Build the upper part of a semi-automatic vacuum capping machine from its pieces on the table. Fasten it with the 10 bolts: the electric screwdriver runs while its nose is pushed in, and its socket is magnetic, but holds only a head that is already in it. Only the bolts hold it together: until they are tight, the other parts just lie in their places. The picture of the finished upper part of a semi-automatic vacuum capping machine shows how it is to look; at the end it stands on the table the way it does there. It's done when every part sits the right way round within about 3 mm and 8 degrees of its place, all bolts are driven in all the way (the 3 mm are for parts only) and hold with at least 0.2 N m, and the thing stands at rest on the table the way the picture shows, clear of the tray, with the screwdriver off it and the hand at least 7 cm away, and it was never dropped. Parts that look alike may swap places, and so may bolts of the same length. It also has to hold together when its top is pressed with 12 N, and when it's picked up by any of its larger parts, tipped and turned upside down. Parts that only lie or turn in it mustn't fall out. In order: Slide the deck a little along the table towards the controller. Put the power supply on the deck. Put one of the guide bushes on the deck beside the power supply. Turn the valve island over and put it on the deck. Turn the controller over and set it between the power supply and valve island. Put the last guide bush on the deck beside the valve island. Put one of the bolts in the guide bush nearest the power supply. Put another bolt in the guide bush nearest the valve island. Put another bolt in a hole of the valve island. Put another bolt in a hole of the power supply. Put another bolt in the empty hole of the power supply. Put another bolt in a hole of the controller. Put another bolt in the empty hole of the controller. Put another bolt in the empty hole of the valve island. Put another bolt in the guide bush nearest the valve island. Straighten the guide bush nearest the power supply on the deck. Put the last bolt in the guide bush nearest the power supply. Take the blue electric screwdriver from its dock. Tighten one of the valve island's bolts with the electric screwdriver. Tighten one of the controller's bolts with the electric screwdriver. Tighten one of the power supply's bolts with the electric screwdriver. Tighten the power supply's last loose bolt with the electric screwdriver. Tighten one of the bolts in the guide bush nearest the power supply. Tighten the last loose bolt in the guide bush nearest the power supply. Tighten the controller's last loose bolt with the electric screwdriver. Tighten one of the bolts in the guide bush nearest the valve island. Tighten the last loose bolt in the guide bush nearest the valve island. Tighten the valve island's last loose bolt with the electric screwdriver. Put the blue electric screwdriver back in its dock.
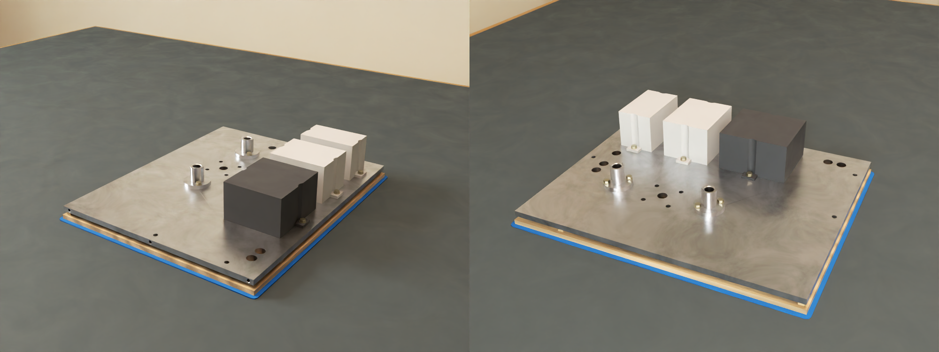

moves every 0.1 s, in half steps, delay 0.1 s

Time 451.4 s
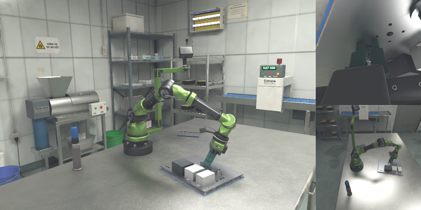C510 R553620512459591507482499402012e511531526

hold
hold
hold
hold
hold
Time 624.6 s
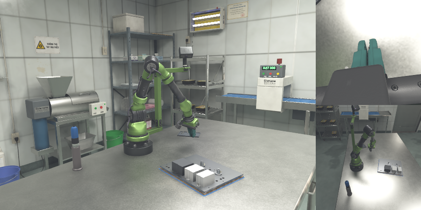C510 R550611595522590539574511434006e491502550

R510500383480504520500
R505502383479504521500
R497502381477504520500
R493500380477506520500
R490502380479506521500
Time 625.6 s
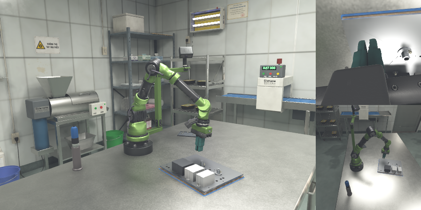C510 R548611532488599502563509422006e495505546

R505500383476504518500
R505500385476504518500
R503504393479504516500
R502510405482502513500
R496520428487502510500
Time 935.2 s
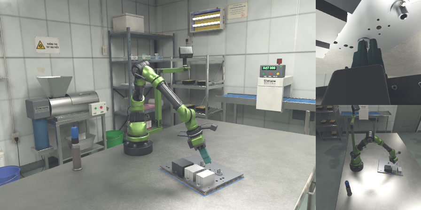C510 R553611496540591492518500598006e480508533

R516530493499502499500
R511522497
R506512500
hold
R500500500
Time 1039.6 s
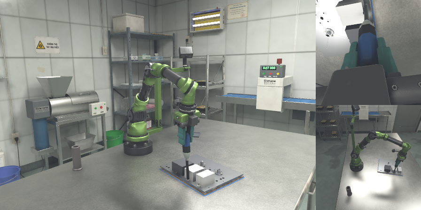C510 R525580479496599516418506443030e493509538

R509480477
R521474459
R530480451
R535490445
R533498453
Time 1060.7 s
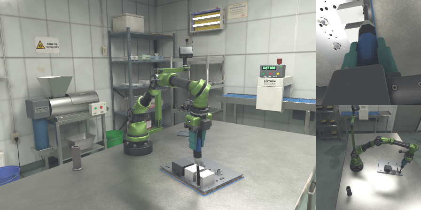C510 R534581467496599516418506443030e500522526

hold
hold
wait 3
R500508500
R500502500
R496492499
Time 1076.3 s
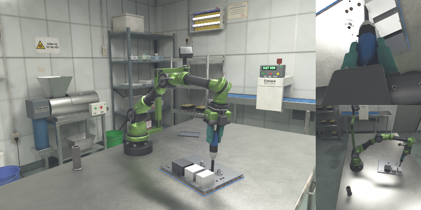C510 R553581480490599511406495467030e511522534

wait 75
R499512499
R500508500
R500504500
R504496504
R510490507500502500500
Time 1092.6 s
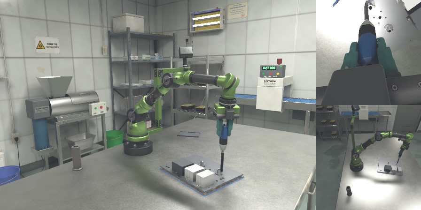C510 R567577493496599516400497491030e515522539

hold
hold
hold
hold
hold
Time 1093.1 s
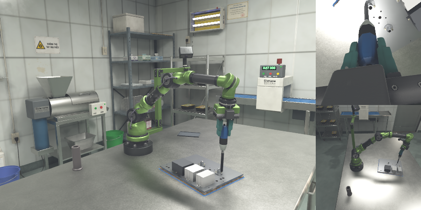C510 R567577493496599516400497491030e515522539

hold
R500500500
R500508500
R500516500
R500524500
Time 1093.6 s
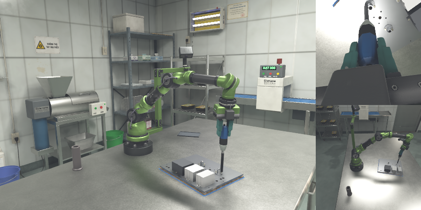C510 R567578493496599516400497491030e515522539

R500524500
R499520499
R500514500
hold
hold
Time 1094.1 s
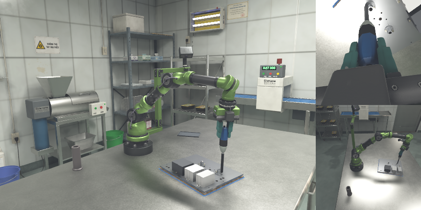C510 R567579493496599515400497491030e515522539

R500516500
hold
hold
R499516501
hold
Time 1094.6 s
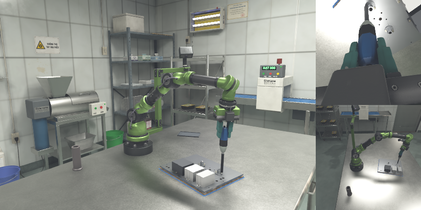C510 R567579493496599515400497491030e515522539

hold
R500516500
hold
hold
hold
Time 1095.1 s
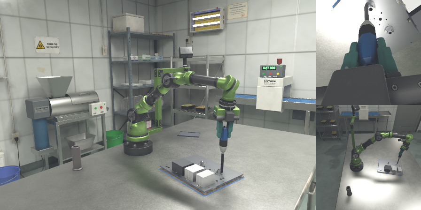C510 R567580493496599515400497491030e515522539

hold
R500516500
hold
hold
R499516501
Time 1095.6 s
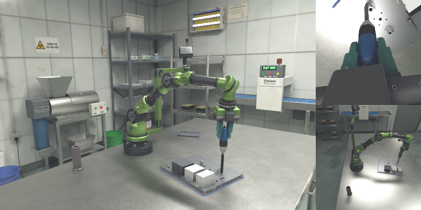C510 R567580493496599515400497491030e515522539

hold
hold
R500516500
hold
hold
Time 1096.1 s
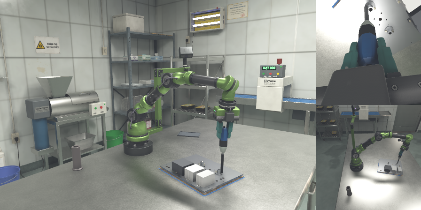C510 R567580493496599515400497491030e515522539

hold
hold
hold
hold
R499516501
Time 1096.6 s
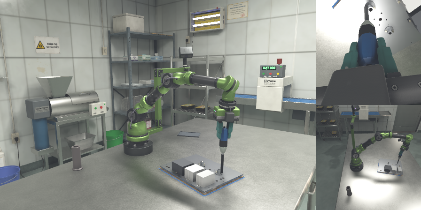C510 R567580493496599515400497491030e515522539

hold
hold
hold
R500516500
hold
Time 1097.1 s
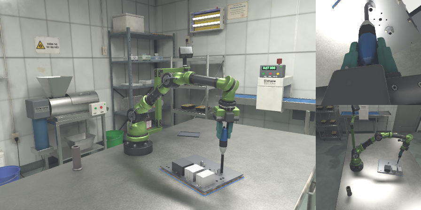C510 R567580493496599515400497491030e515522539

hold
hold
hold
hold
hold
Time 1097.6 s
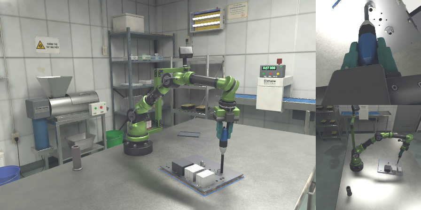C510 R567580493496599515400497491030e515522539

hold
hold
R500516500
hold
R500516500500502500500
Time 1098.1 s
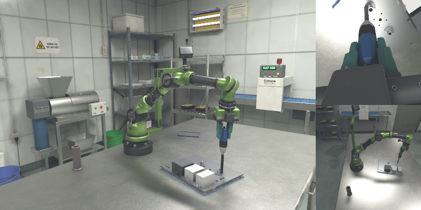C510 R567580493496599515400497491030e515522539

hold
hold
hold
hold
hold
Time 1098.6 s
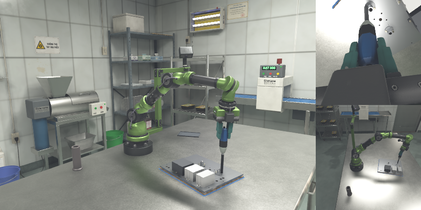C510 R567580493496599515400497492030e515522539

hold
hold
hold
hold
hold
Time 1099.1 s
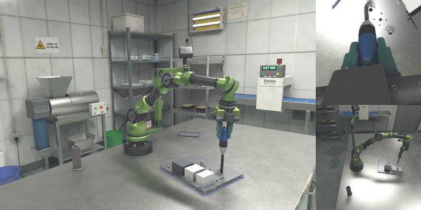C510 R567580493496599515400497492030e515522539

hold
hold
hold
hold
hold
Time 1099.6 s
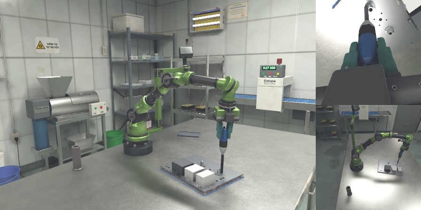C510 R567580493496599515400497492030e515522539

hold
hold
hold
hold
hold
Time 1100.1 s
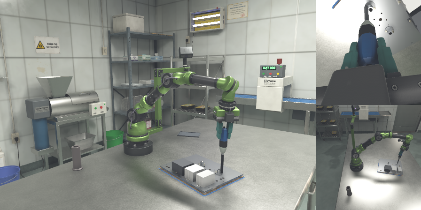C510 R567580493496599515400497492030e515522539

hold
hold
hold
hold
hold
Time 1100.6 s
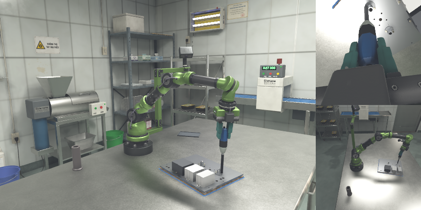C510 R567580493496599515400497492030e515522539

hold
hold
hold
hold
hold
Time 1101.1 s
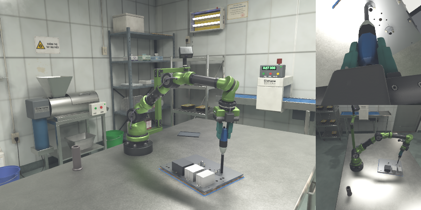C510 R567580493496599515400497492030e515522539

hold
hold
hold
hold
hold
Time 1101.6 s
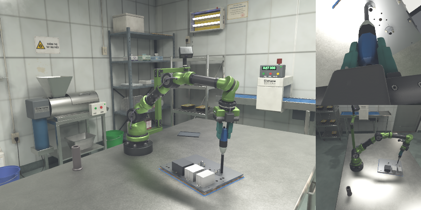C510 R567580493496599515400497492030e515522539

hold
hold
hold
hold
hold
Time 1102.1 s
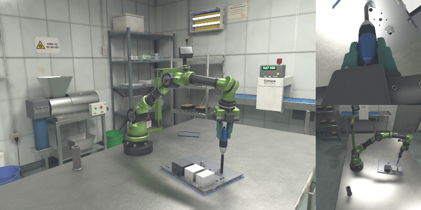C510 R567580493496599515400497492030e515522539

hold
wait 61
R500514500
R501512501
R501506501
R503498500
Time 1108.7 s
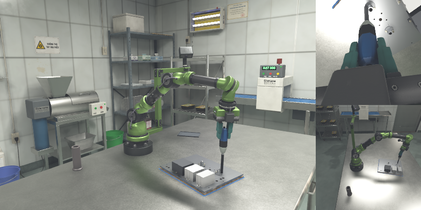C510 R567580493496599515400497492030e515522539

R507486499501498499500
R507476499501494499500
R504460499499486496500
R489458497499474496500
R472466500500460494500
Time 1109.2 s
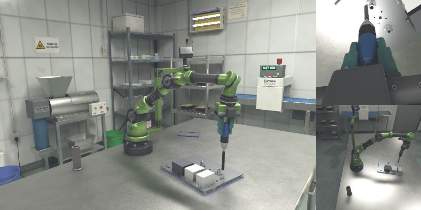C510 R568574492496599515401498484030e516523539

R458480500500452494500
R458500500499452496500
R463518500500458497500
R476524501500472497500
R489520500500484500500
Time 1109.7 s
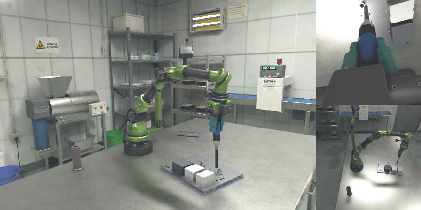C510 R559573492494599512414501449030e509515541

R497512500
R499506499500498500500
R500500500
hold
hold
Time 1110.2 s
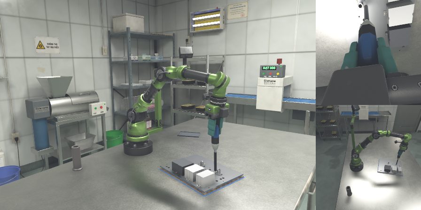C510 R557576492494599512418502443030e508514542

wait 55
R501498501
R503500506
R504502507
R506504506
R503504503
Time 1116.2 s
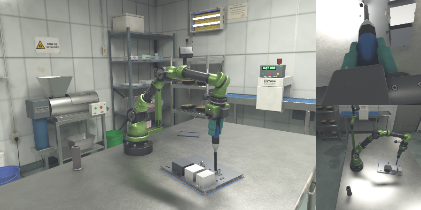C510 R558577493494599512418502443030e508514542

R501502501
R501500501
hold
hold
hold
hold
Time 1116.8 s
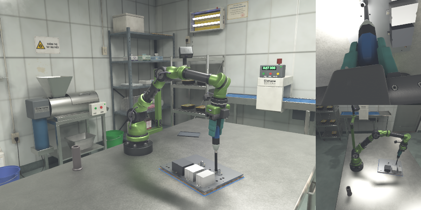C510 R558577494494599512418502443030e508514542

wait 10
R500502500
R501512499
R501520499
R500522500
R500518500
R500512500
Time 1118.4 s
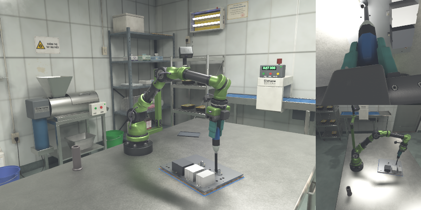C510 R558579494494599512418502443030e508514542

hold
hold
R500512500
R500514500
hold
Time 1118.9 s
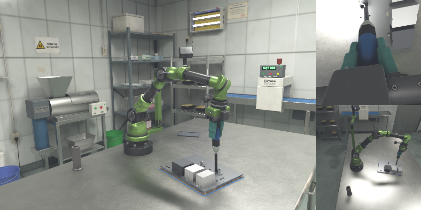C510 R558580494494599512418502443030e508514542

hold
R500514500
hold
R500514500
hold
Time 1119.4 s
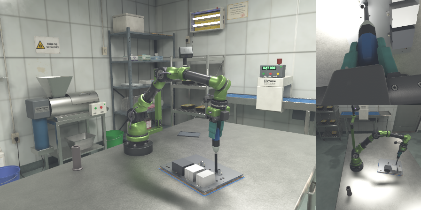C510 R558580494494599512418502443030e508515542

R500514500
hold
R500514500
hold
R500514500
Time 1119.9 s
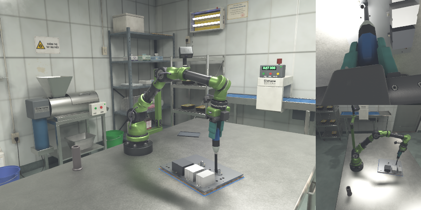C510 R558580494494599512418502443030e508515542

hold
R500514500
hold
hold
R500514500
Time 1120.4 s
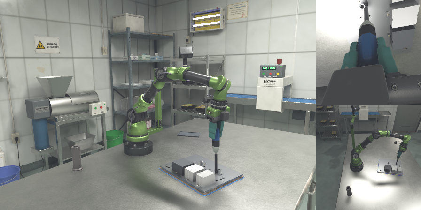C510 R558580494494599512418502443030e508515542

hold
hold
hold
R500514500
hold
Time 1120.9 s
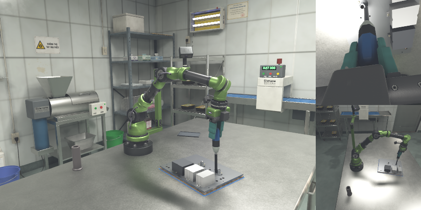C510 R558580494494599512418502443030e508515542

hold
hold
hold
hold
hold
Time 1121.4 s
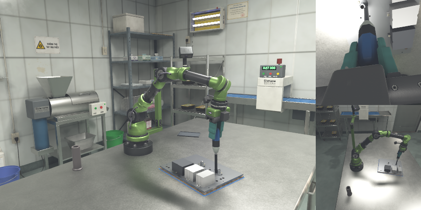C510 R558580494494599512418502443030e508515542

R500514500
hold
hold
hold
hold
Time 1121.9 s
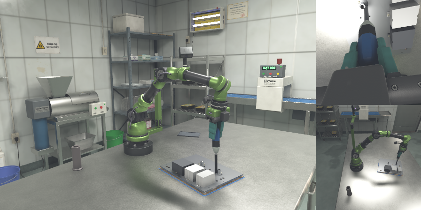C510 R558580494494599512418502443030e508515542

hold
hold
hold
R500514500
hold
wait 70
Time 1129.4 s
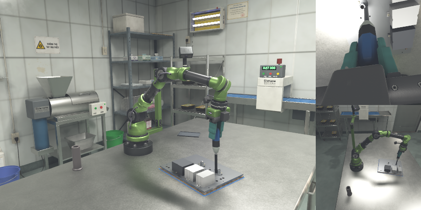C510 R558580494494599512418502443030e508515542

hold
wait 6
R500512500
R500508500
R499502501
R490494501
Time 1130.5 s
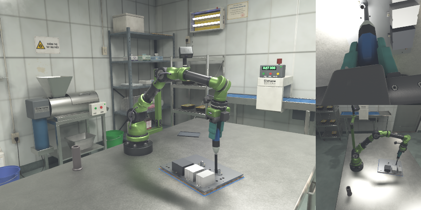C510 R558580494494599512418502443030e508515542

R479488501499500501500
R465484498497500508500
R449480494496502516500
R455486494497500511500
R463492491499500507500
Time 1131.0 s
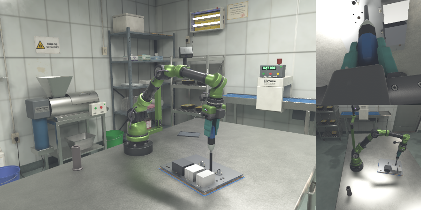C510 R552577493490599510418498443030e505511544

R476498493499500504500
R489500494
R497498497
hold
R500498500
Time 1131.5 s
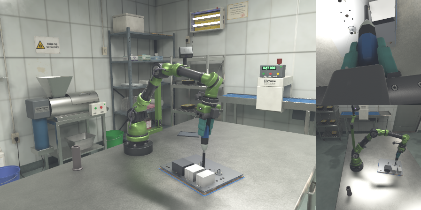C510 R546576492487599509418494443030e503510545

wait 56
R499498501
R494500503
R491500506
R491502506
R493502504
R493504501
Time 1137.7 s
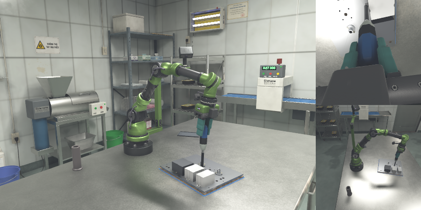C510 R545577493487599509418494443030e502509546

hold
R497502500
hold
R500500500
hold
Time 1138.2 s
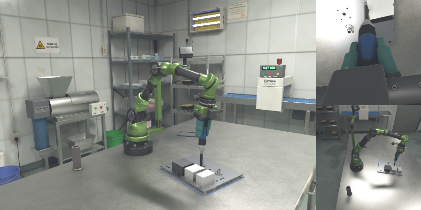C510 R544578493487599509418494443030e502508546

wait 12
R500500500
R500508500
R500518500
R499522499
R499520499
R500514500
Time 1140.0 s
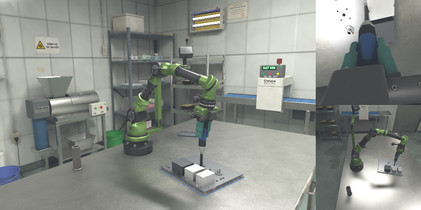C510 R544579493487599509418494443030e502508546

hold
hold
hold
hold
R497512500
